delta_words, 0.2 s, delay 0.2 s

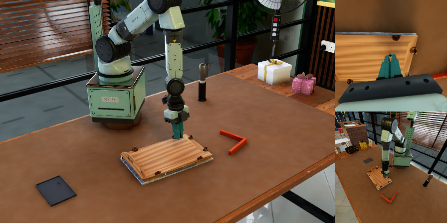R 28 810 1392, 6 100 -6, 75 0 67, 6. Camera 875, -1 45 89, 100 2 0

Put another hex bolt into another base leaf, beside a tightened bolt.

R right 3 away 28 tipaway 10 cw 10 tipleft 8 close 3
